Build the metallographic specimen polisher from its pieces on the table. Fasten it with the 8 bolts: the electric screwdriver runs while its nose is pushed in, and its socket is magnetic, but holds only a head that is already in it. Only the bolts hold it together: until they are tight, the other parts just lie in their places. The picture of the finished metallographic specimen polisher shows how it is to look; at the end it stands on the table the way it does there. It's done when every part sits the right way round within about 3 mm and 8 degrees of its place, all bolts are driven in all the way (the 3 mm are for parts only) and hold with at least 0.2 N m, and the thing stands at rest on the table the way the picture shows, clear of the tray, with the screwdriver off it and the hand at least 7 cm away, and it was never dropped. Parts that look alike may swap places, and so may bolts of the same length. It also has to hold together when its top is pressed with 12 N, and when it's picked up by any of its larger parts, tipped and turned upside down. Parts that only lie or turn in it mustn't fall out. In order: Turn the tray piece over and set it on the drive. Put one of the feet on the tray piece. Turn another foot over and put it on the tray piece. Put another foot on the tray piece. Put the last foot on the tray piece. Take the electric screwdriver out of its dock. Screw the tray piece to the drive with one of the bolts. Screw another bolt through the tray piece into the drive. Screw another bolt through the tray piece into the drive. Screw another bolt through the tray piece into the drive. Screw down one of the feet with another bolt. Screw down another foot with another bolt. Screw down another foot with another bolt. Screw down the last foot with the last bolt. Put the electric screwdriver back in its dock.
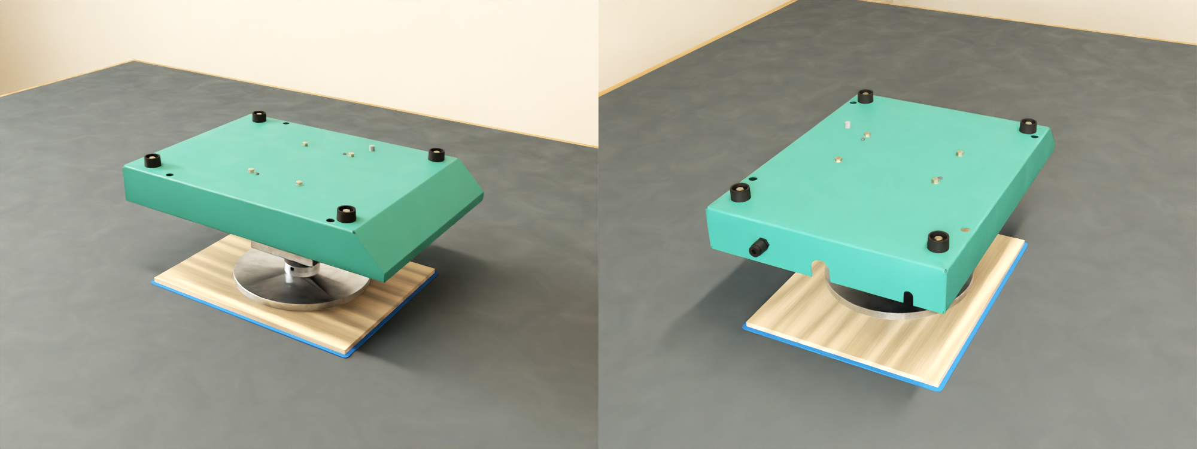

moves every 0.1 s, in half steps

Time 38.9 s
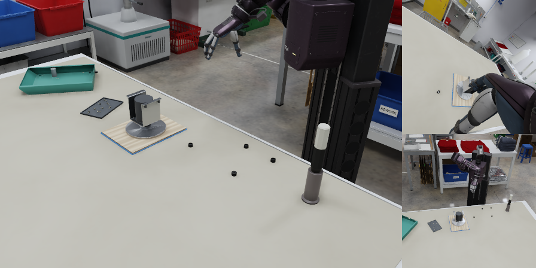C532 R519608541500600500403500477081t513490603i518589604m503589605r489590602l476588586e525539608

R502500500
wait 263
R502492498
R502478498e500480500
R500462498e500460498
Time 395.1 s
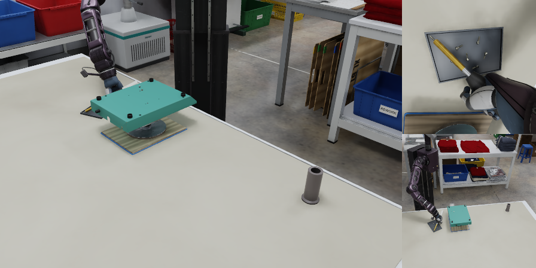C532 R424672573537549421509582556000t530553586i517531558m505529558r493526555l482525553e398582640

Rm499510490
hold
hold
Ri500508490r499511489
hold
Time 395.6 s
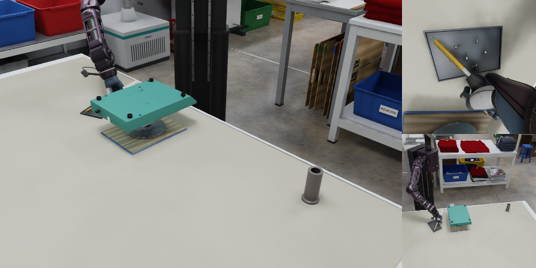C532 R425671574538549421510583556000t530553586i517531558m504529558r493526555l482525553e398582641

R502496502
hold
hold
hold
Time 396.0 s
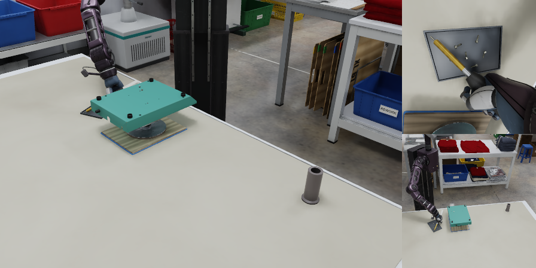C532 R425671574538549421510583556000t529554586i516531559m504529558r493526555l482525553e398582641

Ri501507489
hold
hold
Rm500510489
hold
hold
hold
Ri501507489
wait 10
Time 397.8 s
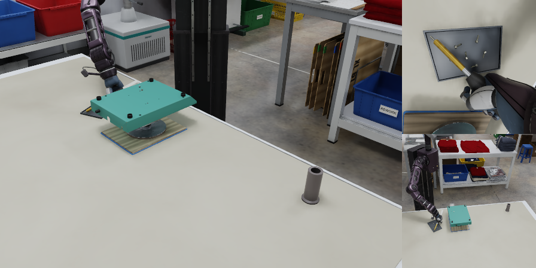C532 R425671574538549421510583556000t529554586i517531558m505529558r493526555l482525553e398582641

hold
hold
hold
hold
hold
Rr498511488
Ri502507489
hold
Rm500510490
Ri501507489
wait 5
Rr499511489
Rl499510485
hold
hold
Ri500507489
hold
hold
hold
hold
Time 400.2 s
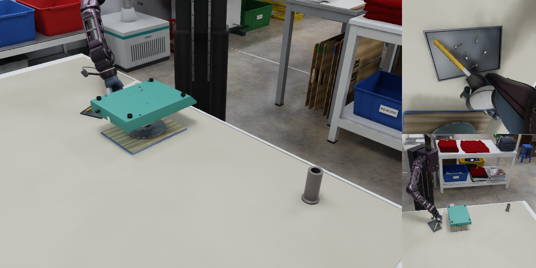C532 R425671574538549421510583556000t529553586i516531558m505529558r492526555l482525554e398582641

hold
hold
hold
R502484502i501507489
R502464500
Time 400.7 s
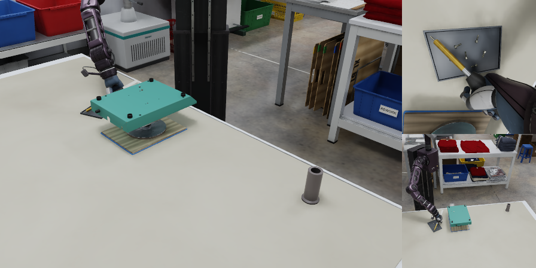C532 R425670574538549421510583556000t529553586i516531558m505529558r492526555l482525554e397581641

R499442490504504500500
R496426476506506497500
R494416460506510495500r499511488
R493412450505514493500l499510484
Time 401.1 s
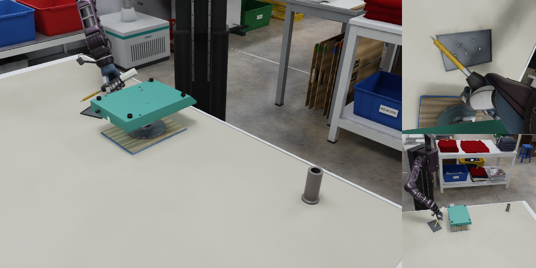C532 R423656569535550421514581557000t529553586i517531558m505529558r492526555l482525554e394573641

R497414442505518489500
R502416438505520486500
R512420437502520480500
R522422436500520476500
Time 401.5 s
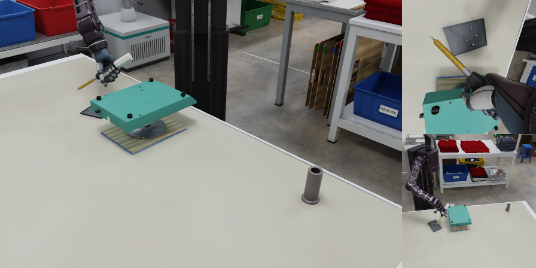C532 R423638555529549418531577556000t529553586i517531558m505529558r493526555l482525553e395568637

R536428436497520470500
R547430438495522464500m499510489
R555436443492520459500e516504476
R561438446490520455500
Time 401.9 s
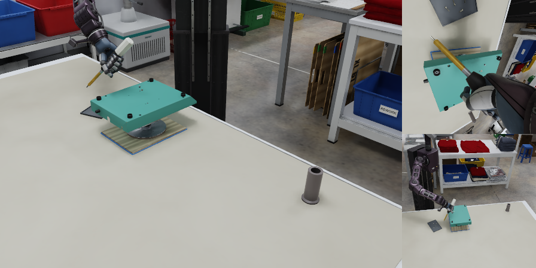C532 R432624542527539412558567547000t529553586i517531558m504529558r493526555l482525553e398568631

R568442448488520453500
R574448451489518449500
R580452451489518445500
R580460453487518445500
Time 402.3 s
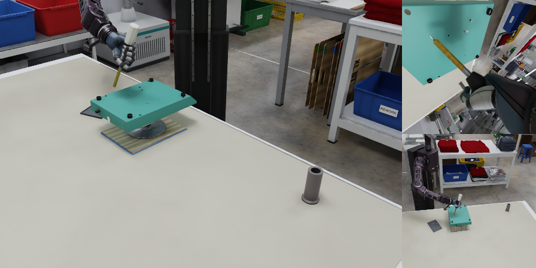C532 R447612530526522406584542533000t529553586i517531558m504529558r493526555l482525553e404574626

R571480459489516449500
R559502469492512457500l500510484
R539520482493508472500r499511489
R518528496497504488500m500510490
